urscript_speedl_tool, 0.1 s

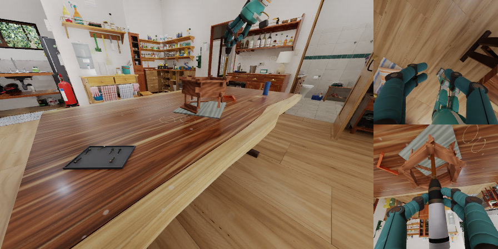R 192 -96 650, -44 74 51, -79 -5 -61, 21, tips 0 -20 145, 12 18 146, -12 18 146. L -597 -55 -229, 0 100 0, 21 0 98, 33, tips 0 26 146, 12 -24 147, -12 -24 146. Base. Head -44 25. Camera 236, 0 42 91, 100 0 0

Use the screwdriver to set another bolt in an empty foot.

speedl(in_tool([0.000, 0.000, 0.000, 0.00, 0.00, 0.00]), a=5) # right
rq_move(242) # right
set_thumb([0.000, 0.000, 0.000]) # right
set_index([0.000, 0.000, 0.000]) # right
set_middle([0.000, 0.000, 0.000]) # right
speedl(in_tool([0.000, 0.000, 0.000, 0.00, 0.00, 0.00]), a=5) # left
rq_move(188) # left
set_thumb([0.000, 0.000, 0.000]) # left
set_index([0.000, 0.000, 0.000]) # left
set_middle([0.000, 0.000, 0.000]) # left
set_base([0.000, 0.000, 0.00])
set_head([0.00, 0.00])
